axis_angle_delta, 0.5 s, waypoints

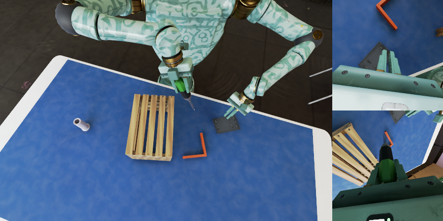R 442 -17 378, 34 33 -88, 15 90 40, 34. L 449 246 148, 32 -34 -88, -72 -70 1, 7. Base. Camera 766 -79 910, -40 0 -92, -4 100 2

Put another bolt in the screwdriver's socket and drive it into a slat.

right position: -4.8 -12.2 2.3; rotation: -0.64 0.19 -0.74 24.2; gripper: 2.4
left position: -0.7 -0.6 -4.7; rotation: 0.23 0.37 0.90 32.8; gripper: 0.9
base: 0.0 0.0 0.0
